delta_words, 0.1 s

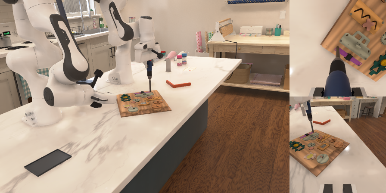R -184 382 1074, 66 27 70, 73 0 -69, 13. L 5 372 1545, 1 100 -1, -68 0 -74, 34. Camera 567, -2 35 94, 100 6 0

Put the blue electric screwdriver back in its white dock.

R right 0 tipaway 0 L left 1 down 4 away 1 tipaway 0 close 10
